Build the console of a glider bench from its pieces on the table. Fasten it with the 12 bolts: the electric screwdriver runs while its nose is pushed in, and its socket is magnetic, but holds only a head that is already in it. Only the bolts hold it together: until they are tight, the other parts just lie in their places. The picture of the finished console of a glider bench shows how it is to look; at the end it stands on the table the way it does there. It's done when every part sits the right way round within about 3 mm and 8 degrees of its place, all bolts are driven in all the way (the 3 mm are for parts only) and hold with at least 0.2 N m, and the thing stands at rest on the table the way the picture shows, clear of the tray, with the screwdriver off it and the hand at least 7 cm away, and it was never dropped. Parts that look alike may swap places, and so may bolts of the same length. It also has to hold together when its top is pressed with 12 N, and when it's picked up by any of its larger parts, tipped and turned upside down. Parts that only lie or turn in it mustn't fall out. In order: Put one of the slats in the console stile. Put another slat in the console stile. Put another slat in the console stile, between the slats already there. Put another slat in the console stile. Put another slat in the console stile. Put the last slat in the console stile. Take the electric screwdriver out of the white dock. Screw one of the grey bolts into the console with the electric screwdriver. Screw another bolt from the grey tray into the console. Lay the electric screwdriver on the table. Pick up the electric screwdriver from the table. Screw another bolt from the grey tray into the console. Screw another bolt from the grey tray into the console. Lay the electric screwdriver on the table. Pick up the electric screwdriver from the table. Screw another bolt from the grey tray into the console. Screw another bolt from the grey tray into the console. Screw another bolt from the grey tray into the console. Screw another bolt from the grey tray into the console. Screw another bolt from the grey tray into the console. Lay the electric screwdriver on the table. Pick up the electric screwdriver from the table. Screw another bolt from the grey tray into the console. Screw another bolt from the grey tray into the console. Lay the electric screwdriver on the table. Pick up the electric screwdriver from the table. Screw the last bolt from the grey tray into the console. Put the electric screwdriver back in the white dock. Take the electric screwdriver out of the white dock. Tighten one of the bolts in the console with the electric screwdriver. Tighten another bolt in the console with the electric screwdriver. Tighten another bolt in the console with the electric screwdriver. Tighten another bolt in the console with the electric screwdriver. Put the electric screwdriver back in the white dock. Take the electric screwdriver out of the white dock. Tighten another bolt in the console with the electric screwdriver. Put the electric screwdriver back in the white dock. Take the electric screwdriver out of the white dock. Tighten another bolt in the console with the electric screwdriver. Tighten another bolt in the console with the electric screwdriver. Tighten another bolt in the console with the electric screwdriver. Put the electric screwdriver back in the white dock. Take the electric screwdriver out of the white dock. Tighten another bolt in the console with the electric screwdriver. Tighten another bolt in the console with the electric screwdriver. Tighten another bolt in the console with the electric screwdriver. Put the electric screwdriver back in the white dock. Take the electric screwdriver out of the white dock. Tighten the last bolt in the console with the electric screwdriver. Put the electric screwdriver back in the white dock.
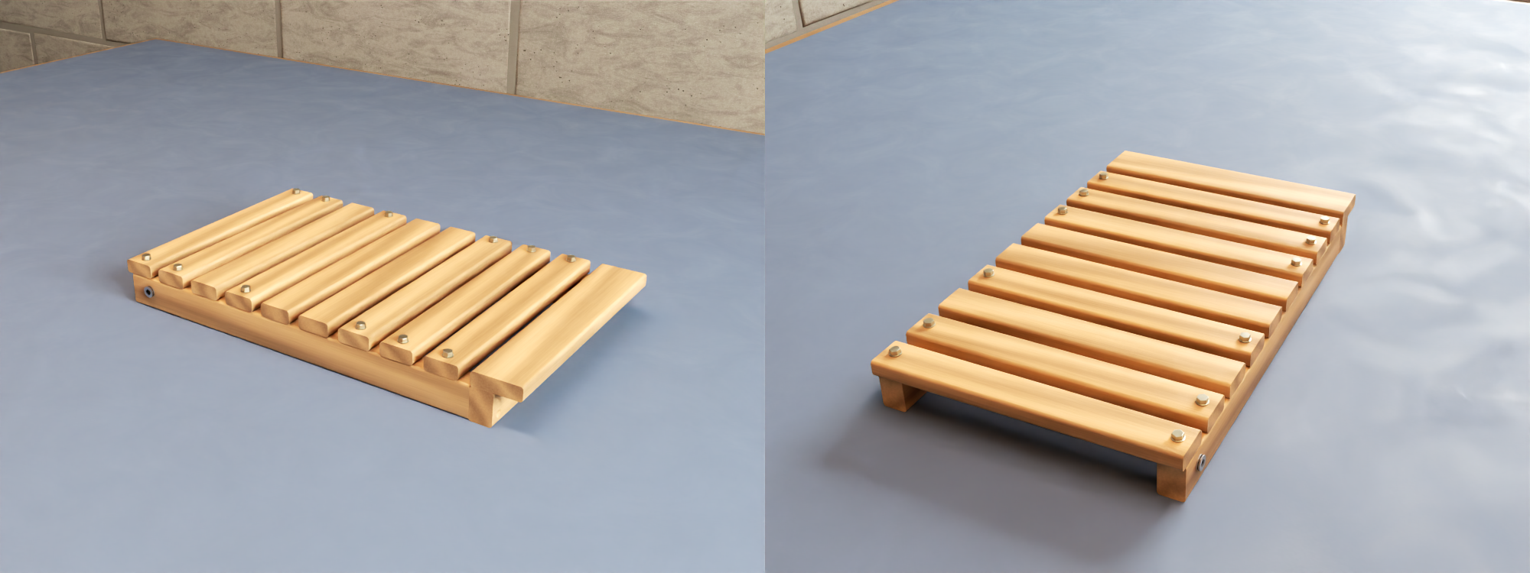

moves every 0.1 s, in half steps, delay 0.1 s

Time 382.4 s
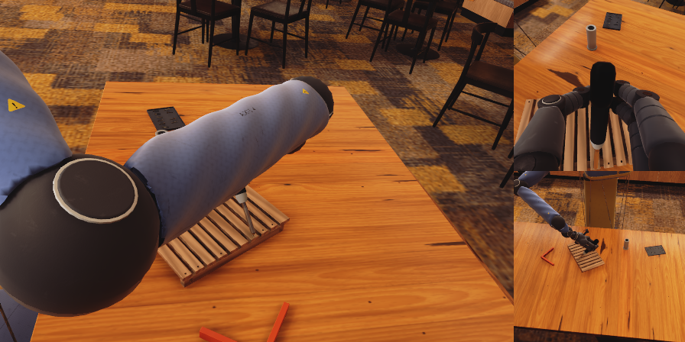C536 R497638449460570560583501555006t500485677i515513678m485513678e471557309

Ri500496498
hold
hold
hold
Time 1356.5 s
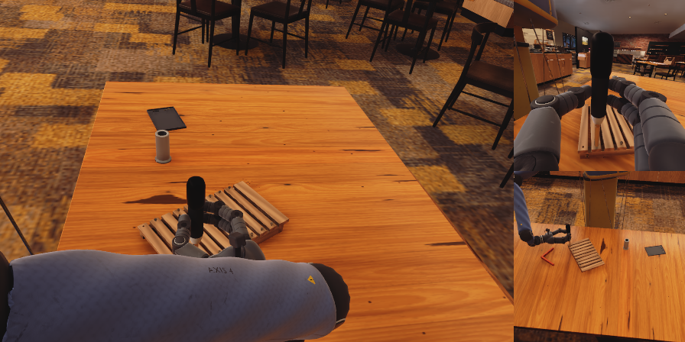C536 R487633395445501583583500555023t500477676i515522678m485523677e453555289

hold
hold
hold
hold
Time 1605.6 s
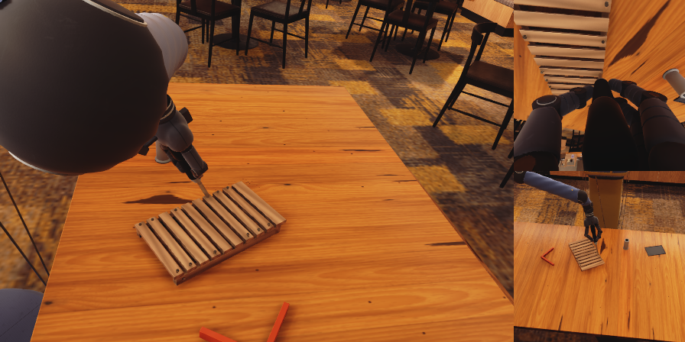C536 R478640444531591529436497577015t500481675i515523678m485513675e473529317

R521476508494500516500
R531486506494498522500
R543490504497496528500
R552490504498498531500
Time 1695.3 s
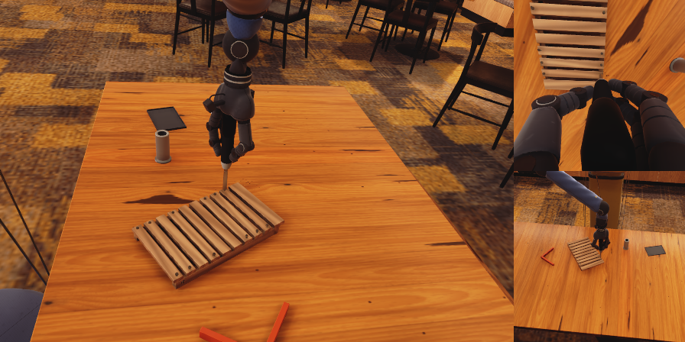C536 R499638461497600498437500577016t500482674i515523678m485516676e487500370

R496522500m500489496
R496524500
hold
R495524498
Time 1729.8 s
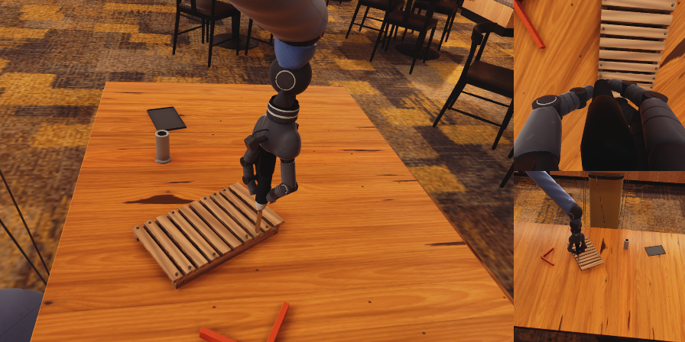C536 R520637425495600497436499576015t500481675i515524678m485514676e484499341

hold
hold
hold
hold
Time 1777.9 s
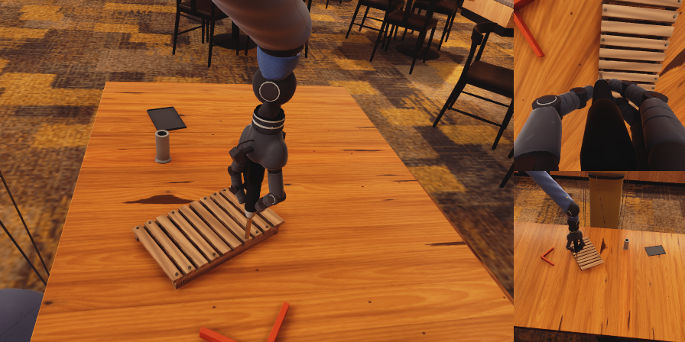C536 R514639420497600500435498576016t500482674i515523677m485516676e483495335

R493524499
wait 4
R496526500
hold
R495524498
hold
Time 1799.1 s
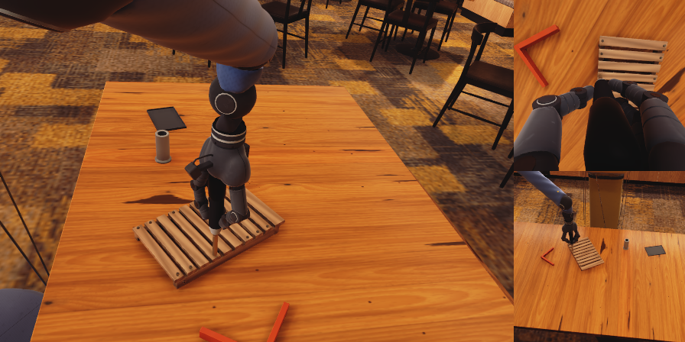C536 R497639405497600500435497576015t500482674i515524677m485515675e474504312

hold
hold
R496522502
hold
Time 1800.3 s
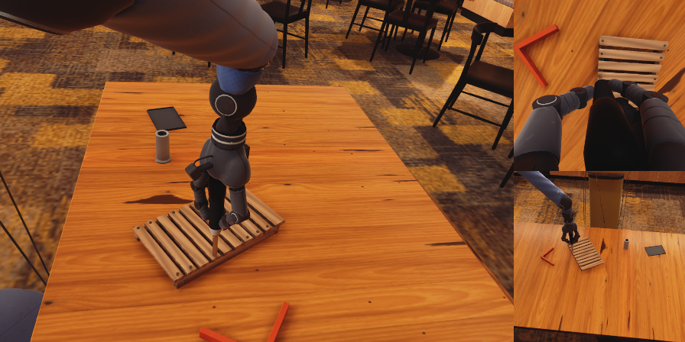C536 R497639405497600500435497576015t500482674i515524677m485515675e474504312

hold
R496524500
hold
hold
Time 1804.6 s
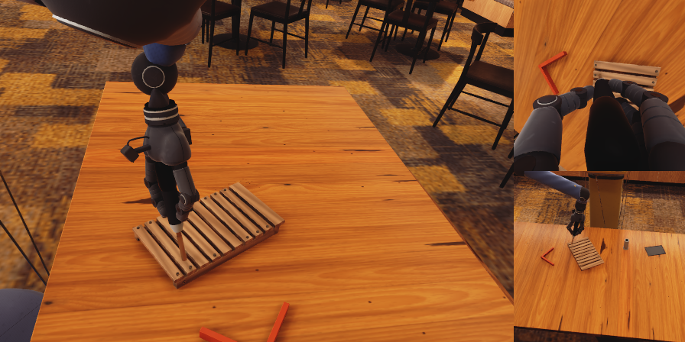C536 R476636404516597480437526573015t500482675i515524678m485515676e479510326

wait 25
R500496500
R509496496499502503500e499484494
R515496494500502504500e501474497
R515496494499500503500e503472501
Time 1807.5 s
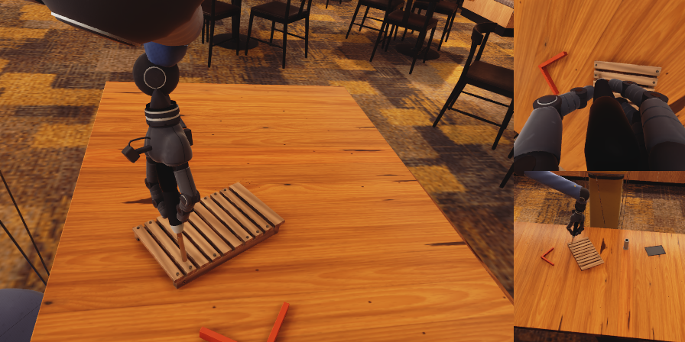C536 R478636403514597479437525573015t500482675i515524678m485515676e480506326

R507496497499500503500
R504492500
R498496501
hold
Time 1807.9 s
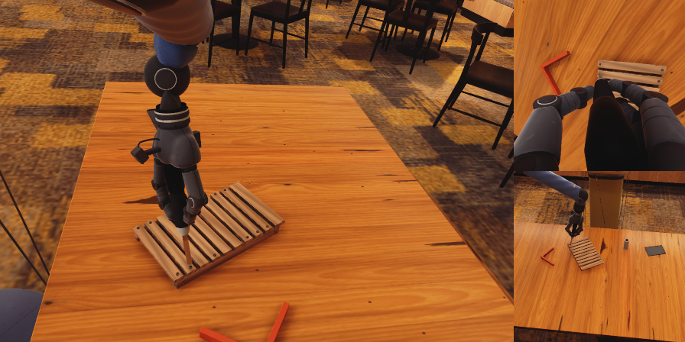C536 R480636402513597479436525573015t500482675i515524678m485515676e480504326

hold
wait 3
R496498502e502490504
R496502502e504484509
R498502501
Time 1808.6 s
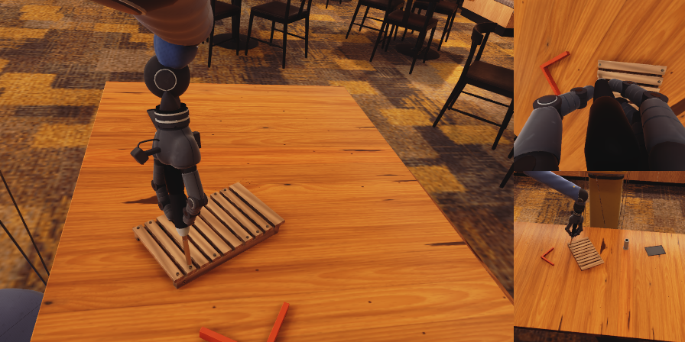C536 R479636402513597479437525573015t500482675i515524678m485515676e480504327

R498500501
R499498498
R501498497
R503498497
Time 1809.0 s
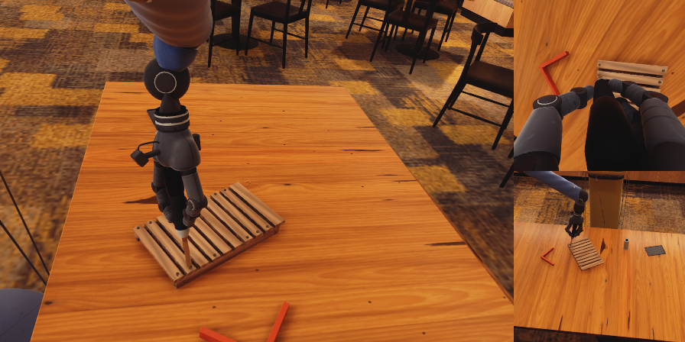C536 R480637402513597479436525573015t500482675i515524678m485515676e480503327

R502498495
R501498497
R501500497
R508498488508500508500
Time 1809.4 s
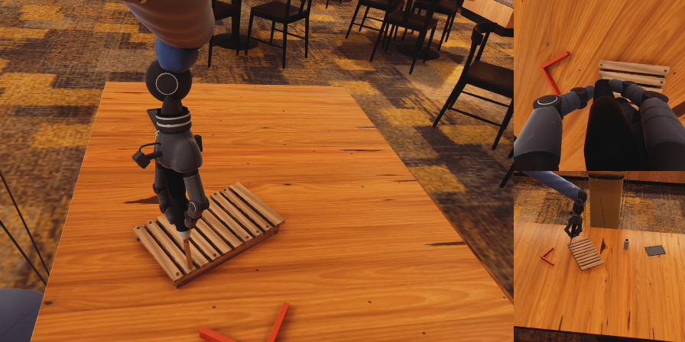C536 R480637401513597479436524573015t500482675i515524678m485515676e480503326

R518494477519502518500
R523494468525502524500e449496385
R523496468527500523500
R516498480520500516500
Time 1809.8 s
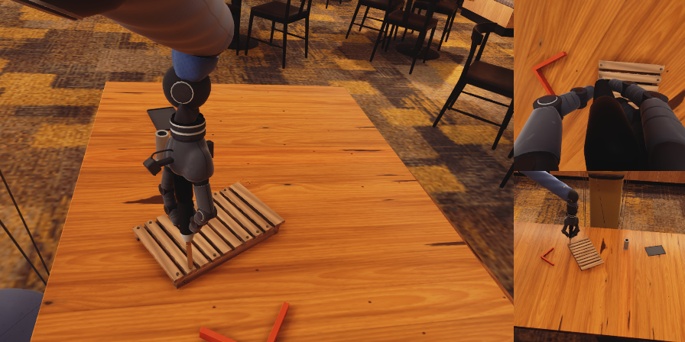C536 R484636396499600493435505576015t500482675i515524678m485515676e471502305

R502498495
hold
hold
hold
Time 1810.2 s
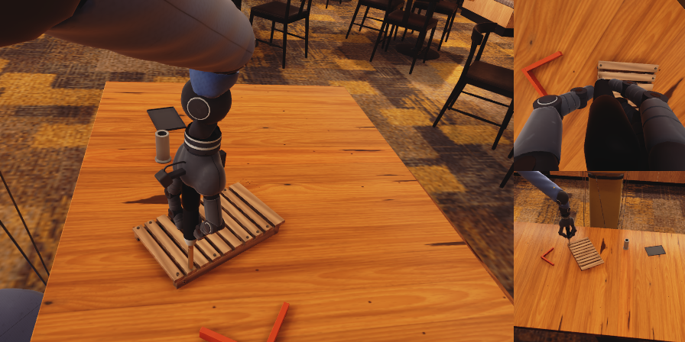C536 R486637395494600499435497576015t500482675i515524678m485515676e469502302

hold
hold
hold
hold
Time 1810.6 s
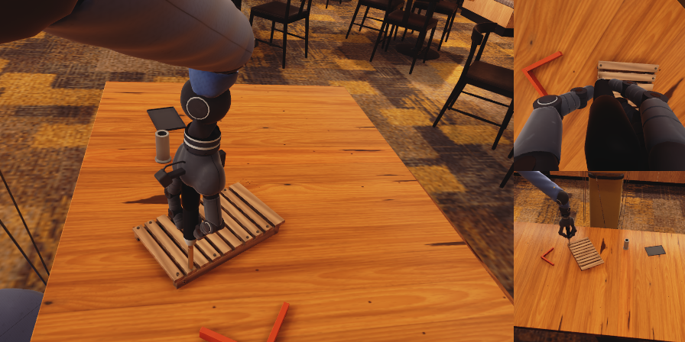C536 R486637395495600499435497576015t500482675i515524678m485515676e469502302

hold
hold
hold
hold
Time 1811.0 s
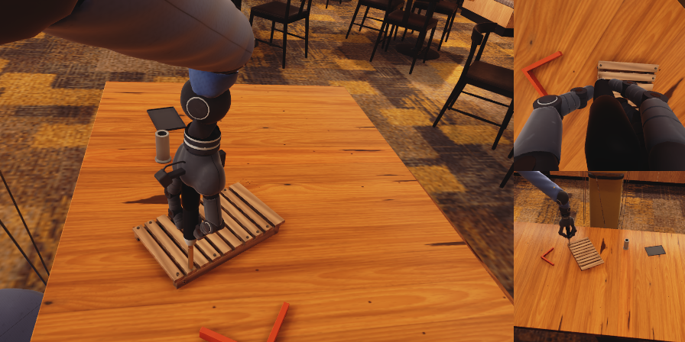C536 R486637395495600499435497576015t500482675i515524678m485515676e469502302

hold
hold
hold
hold
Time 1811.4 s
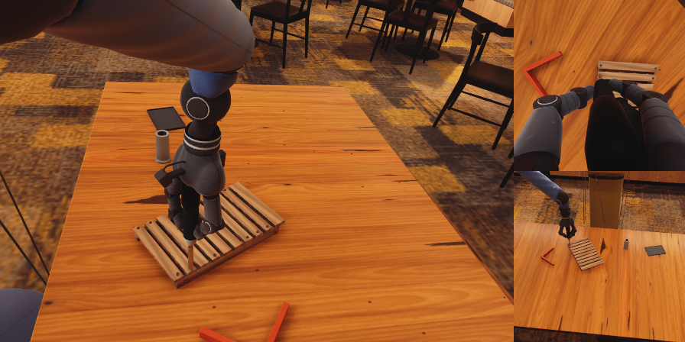C536 R486637395495600499435497576015t500482675i515524678m485515676e469502302

hold
hold
hold
hold
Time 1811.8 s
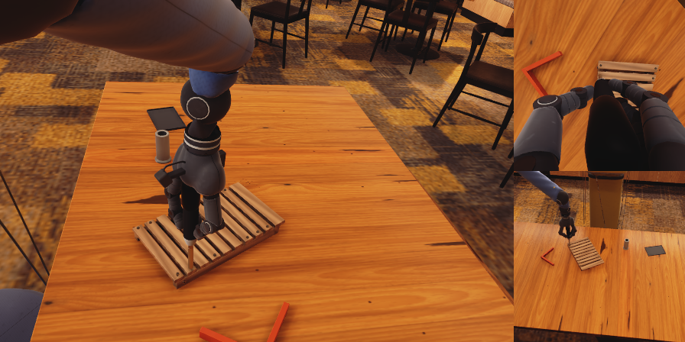C536 R486637395495600499435497576015t500482675i515524678m485515676e469502302

hold
hold
hold
hold
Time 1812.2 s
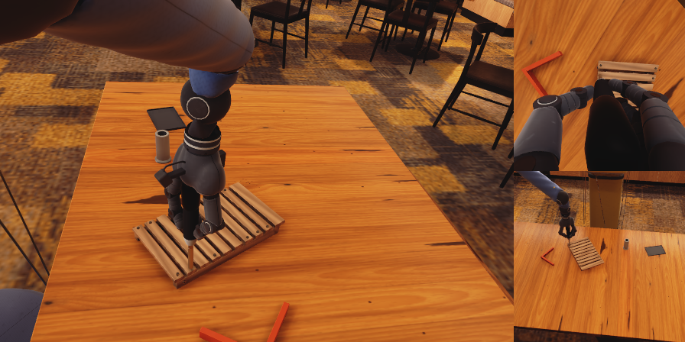C536 R486637395495600499435497576015t500482675i515524678m485515676e469502302

hold
hold
hold
hold
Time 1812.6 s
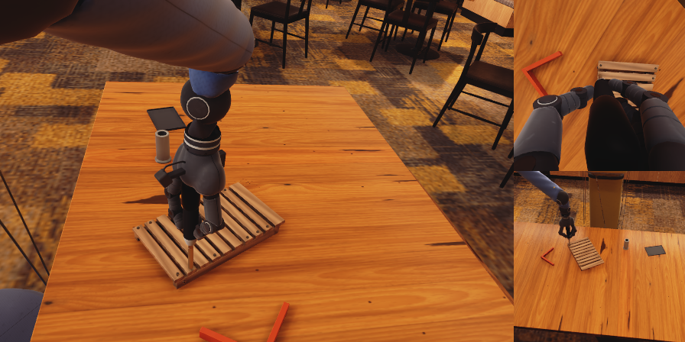C536 R486637395495600499435497576015t500482675i515524678m485515676e469502302

hold
hold
hold
hold
hold
hold
hold
hold
hold
hold
hold
hold
hold
hold
hold
hold
Ri500481493
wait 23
R498498501
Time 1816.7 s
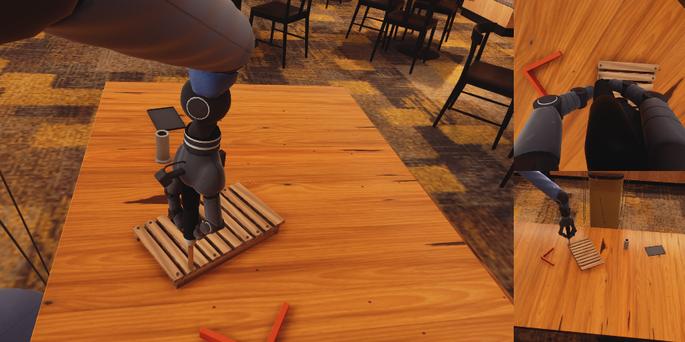C536 R486637395495600499435497576015t500482675i515524678m485515676e469502302

R498504501
R496508502
R497512503
R498514501
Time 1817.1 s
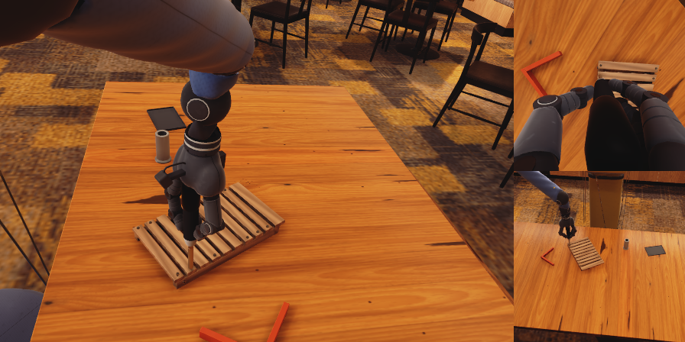C536 R486638395495600499435497576015t500482675i515524678m485515676e469503302

R498516501
R496518502
R496520500i500482494
R496520500
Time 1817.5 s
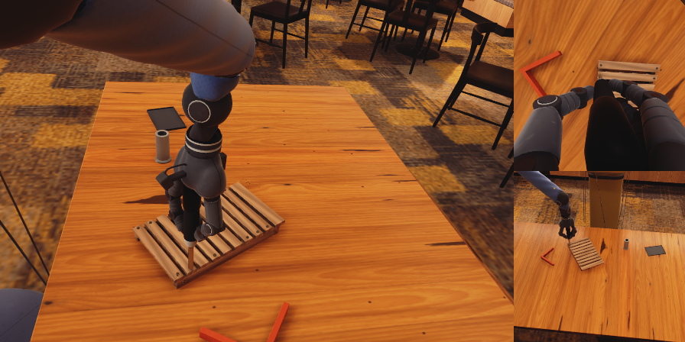C536 R486638395494600499435497576014t500482674i515524677m485514675e469504303

R496522500
hold
hold
R494522501
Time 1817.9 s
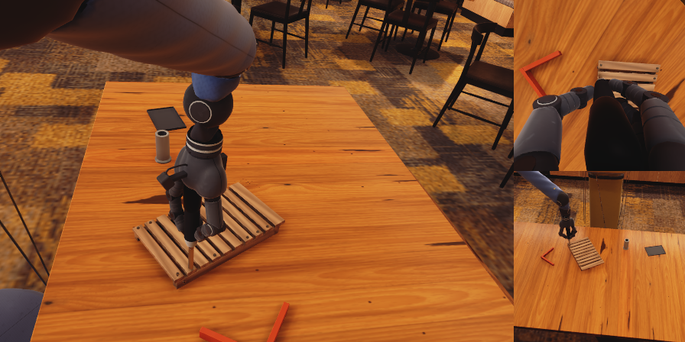C536 R486639395494600499435497576014t500483674i515524677m485514675e470504303

hold
R493522499
hold
hold
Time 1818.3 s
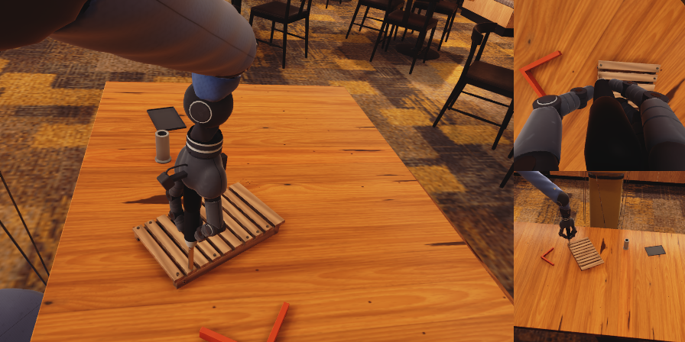C536 R486639395494600498435497576014t500482674i515524677m485514675e470504304

hold
R496522500
hold
R493522499
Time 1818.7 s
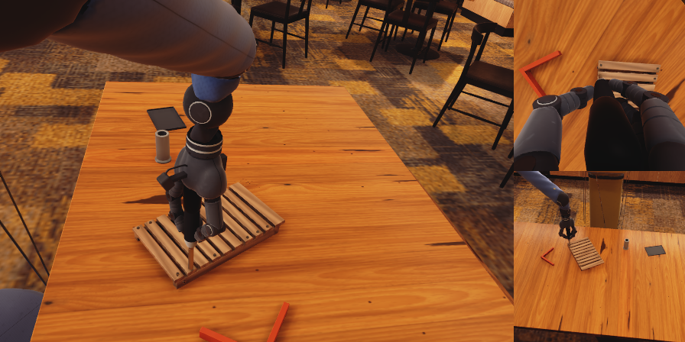C536 R486639395494600499435497576014t500482674i515524677m485514675e470504304

R493524499
hold
hold
hold
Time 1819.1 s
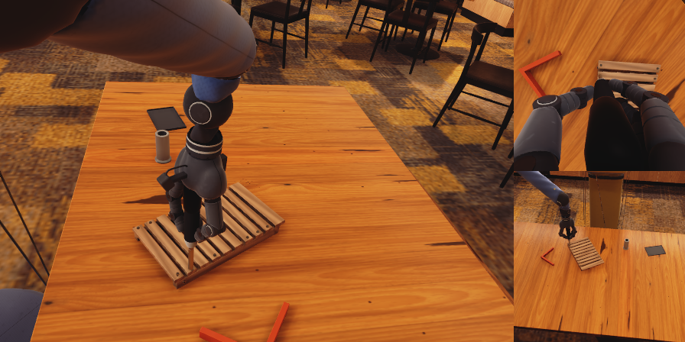C536 R486639395494600499435497576014t500482674i515524677m485514675e470504303

hold
hold
hold
hold
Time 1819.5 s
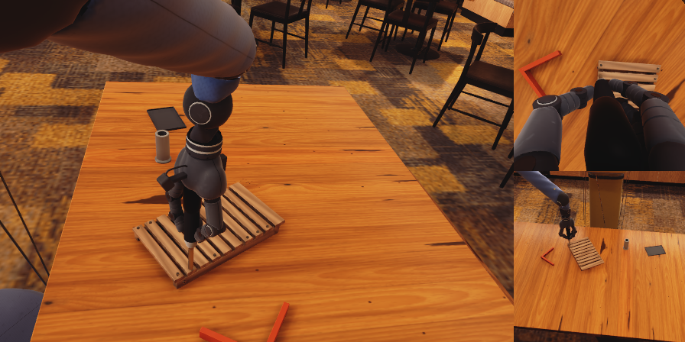C536 R486639395494600499435497576014t500483674i515525677m485514675e470504303

hold
hold
hold
hold
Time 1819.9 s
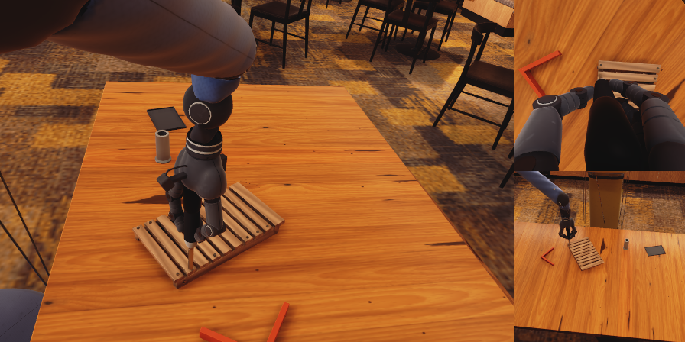C536 R486639395494600499435497576014t500483674i515525677m485514675e470504303

hold
hold
Re425702445
hold
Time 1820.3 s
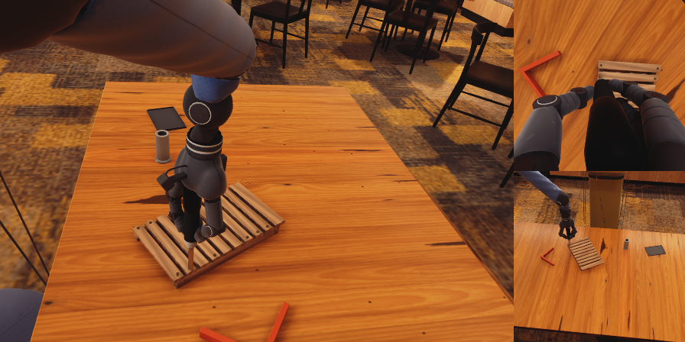C536 R486639396494600498435497576014t500482674i515524677m485513675e468509302

hold
hold
hold
hold
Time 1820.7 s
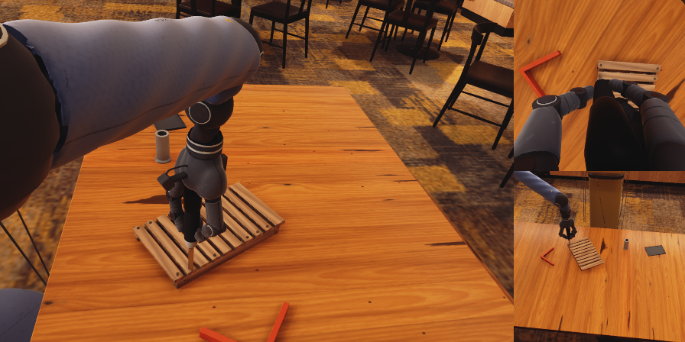C536 R486639395494600499435497576014t500482674i515524677m485514675e461528298

hold
hold
hold
hold
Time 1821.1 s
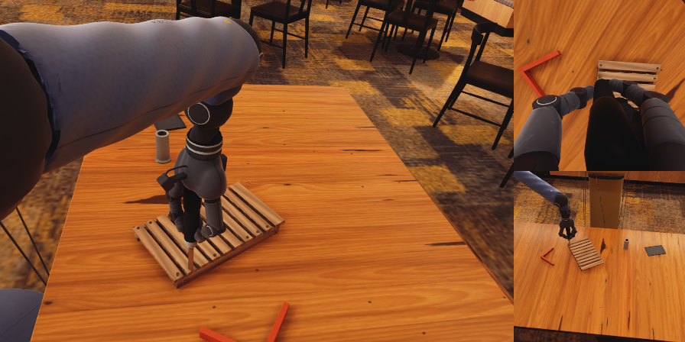C536 R486639395494600499435497576014t500482674i515524677m485514675e461528297

hold
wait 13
R494520501
R496508500e500488496
R492494497503500497500e503464488
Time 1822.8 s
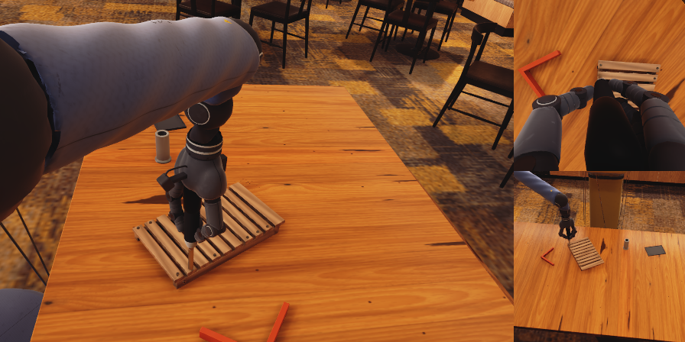C536 R486639395494600499435497576014t500482674i515524677m485514675e461528297

R482492488512500486500e479452450
R469496478520500476500e442468410
R462500473524500470500t500518492i500480494m500490496
R461506471526502469500
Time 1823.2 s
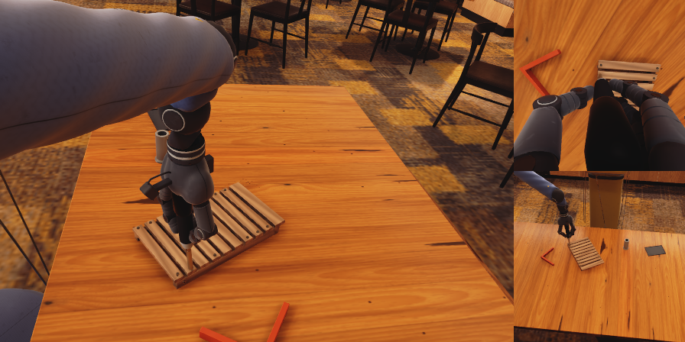C536 R483638392505599509435497576015t500482675i515525678m485514675e457519288

R462510473526502469500
R466510475525500472500
R474506480519500479500
R485498489512500486500
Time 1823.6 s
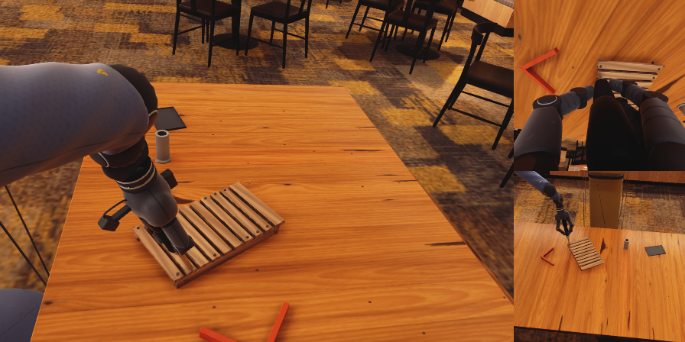C536 R476640387527592527434497576015t500482675i515524678m485514675e431522263

R498484501503500497500
R505472511496500506500
R498468527e536486524
R487466540497500503500
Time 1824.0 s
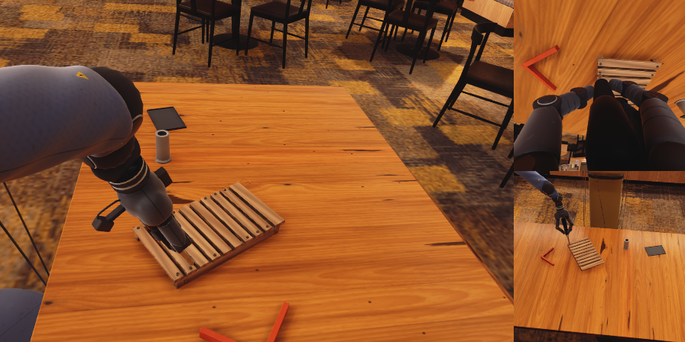C536 R476636388527593527435497576015t500482675i515524678m485514675e431521262

R476456560
R471446580
R469446591
R472448597497500503500e581494589
